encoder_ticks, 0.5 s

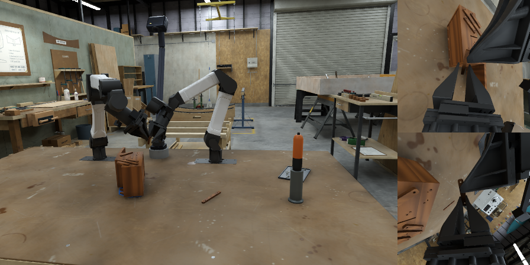R joints 40 28 67 67 44 -11, 301 54 173, -30 69 -66, -74 26 61, 9. L joints 74 -19 136 27 131 -104, 278 60 158, 75 -24 -62, 6 -90 43, 20. Camera 1331 450 419, -96 -17 -21, -17 99 -3
2502,2365,2816,2810,2546,1918,9,2890,1835,3598,2355,3535,862,20

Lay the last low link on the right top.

2502,2365,2816,2810,2546,1918,0,2920,1812,3582,2421,3564,920,20
